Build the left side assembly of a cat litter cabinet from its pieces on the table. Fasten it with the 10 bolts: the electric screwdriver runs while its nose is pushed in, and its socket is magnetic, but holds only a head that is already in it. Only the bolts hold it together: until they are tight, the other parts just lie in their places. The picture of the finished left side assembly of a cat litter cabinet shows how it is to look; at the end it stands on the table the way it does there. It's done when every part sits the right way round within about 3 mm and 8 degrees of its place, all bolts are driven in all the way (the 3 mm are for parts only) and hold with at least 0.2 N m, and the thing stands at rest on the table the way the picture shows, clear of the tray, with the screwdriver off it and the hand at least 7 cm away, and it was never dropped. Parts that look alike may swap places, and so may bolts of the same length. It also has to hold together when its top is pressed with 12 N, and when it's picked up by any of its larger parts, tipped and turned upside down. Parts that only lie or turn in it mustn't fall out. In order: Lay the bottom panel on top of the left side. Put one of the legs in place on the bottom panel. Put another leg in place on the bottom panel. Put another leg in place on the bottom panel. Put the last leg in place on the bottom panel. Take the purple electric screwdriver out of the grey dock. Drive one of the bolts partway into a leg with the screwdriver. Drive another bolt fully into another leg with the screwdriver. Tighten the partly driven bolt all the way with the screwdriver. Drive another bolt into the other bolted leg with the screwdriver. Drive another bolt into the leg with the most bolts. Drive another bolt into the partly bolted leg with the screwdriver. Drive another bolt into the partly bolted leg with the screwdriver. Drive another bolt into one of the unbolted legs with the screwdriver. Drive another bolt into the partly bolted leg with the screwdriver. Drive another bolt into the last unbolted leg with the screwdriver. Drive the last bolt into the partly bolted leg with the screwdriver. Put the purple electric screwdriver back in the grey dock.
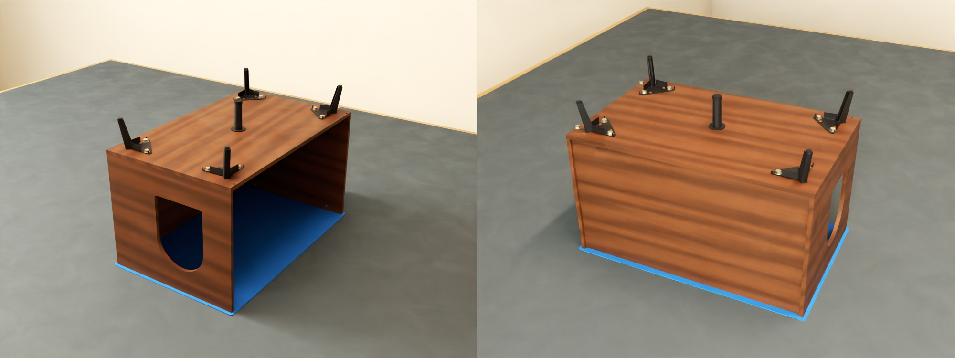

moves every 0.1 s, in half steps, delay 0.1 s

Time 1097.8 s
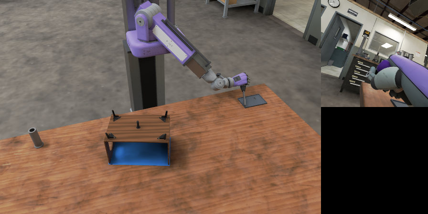C539 R634741605567563541570429495000t536566601i519532574m506529574r492526569l480527568e564716592

R498474494512498501500
R496480496510496507500l503500484
R494494500503494512500
R494500502499492514500i501499494r499503484
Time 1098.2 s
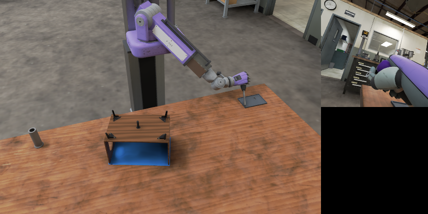C539 R633738605563562547573432492000t536565602i519532574m506529574r492526569l480527568e564713591

R494500500499492512500
R494500498498496508500
R496498498498498504500
R498496496
